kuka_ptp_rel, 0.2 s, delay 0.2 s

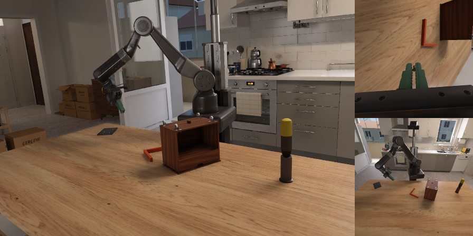R joints 64 51 73 33 88 -44, 321 -382 191, 29 62 -72, 39 61 69, 6. Torso joints 495. Base. Camera 1608 633 503, -86 -45 -23, -45 89 -7

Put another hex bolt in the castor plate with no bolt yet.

PTP_REL {A1 -2.90, A2 -1.57, A3 1.59, A4 -1.10, A5 -0.89, A6 -5.32}
GRIP(0.2)
